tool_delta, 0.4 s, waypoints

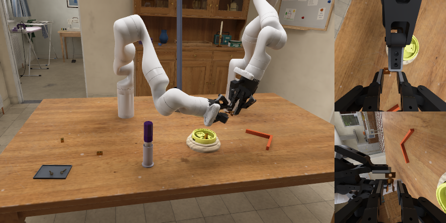R 260 382 930, 78 30 55, -34 94 -4, 27. L 305 374 948, -34 94 -4, -53 -16 83, 25. Camera 578, 2 39 92, 100 -4 0

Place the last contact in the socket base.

R500500500500500500473 L500500500500500500475
